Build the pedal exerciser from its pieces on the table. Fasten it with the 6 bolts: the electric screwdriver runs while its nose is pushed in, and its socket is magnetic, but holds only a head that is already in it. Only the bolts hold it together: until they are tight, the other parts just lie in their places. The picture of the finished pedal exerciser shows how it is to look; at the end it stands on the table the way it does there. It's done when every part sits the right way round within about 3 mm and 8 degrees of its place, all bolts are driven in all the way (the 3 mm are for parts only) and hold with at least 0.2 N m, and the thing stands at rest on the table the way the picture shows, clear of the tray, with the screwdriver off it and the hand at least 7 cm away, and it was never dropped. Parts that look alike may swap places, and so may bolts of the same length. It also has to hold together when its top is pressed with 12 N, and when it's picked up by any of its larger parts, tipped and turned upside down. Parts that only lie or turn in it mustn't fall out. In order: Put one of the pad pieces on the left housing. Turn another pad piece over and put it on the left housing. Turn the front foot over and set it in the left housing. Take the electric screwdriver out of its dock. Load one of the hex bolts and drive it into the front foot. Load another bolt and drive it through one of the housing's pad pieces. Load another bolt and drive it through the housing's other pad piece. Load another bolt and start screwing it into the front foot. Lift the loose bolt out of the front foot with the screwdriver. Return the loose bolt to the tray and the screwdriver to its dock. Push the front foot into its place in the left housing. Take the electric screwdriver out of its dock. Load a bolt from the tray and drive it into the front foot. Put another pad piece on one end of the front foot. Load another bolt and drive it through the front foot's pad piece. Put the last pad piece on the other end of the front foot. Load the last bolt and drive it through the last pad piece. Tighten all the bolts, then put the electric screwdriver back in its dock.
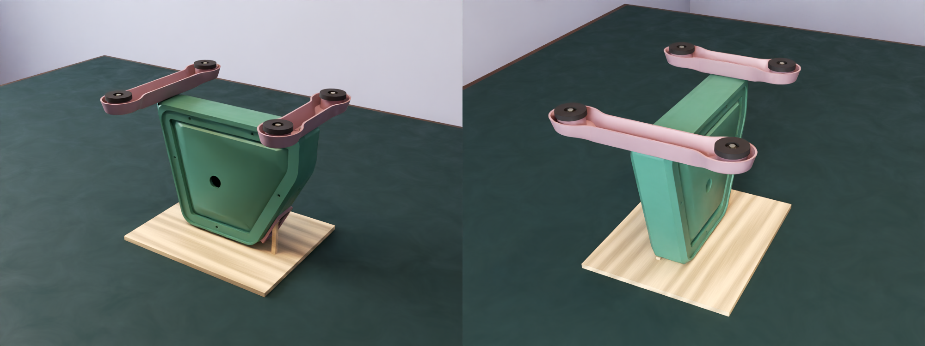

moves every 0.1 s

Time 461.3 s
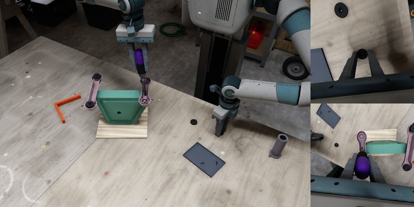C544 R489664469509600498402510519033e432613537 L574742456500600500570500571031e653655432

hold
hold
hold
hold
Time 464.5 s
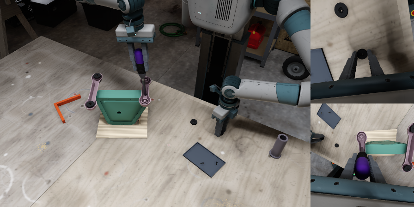C544 R489664469510599497402510519033e431613538 L574742456500600500570500571031e653655432

hold
hold
hold
hold
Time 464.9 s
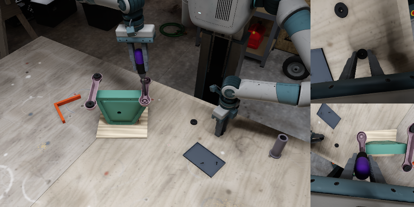C544 R489664469510599497402510519033e431613537 L574742456500600500570500571031e653655432

hold
hold
hold
R499501502
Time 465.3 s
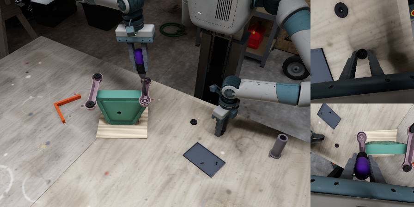C544 R489664469510599497402511519032e431613538 L574742456500600500570500571031e653655432

R499500502
R499500501
hold
hold
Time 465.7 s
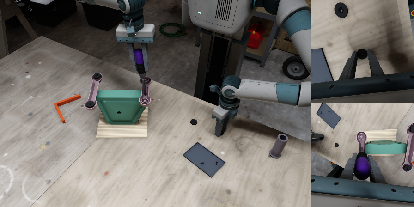C544 R489664469510599498402510519033e431613537 L574742456500600500570500571031e653655432

hold
hold
hold
hold
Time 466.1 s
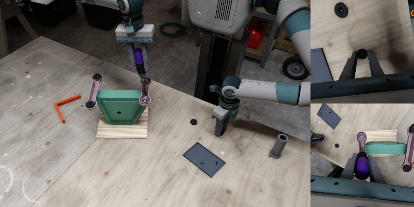C544 R489664469510599497402511519033e431613538 L574742456500600500570500571031e653655432

hold
hold
hold
R499501501
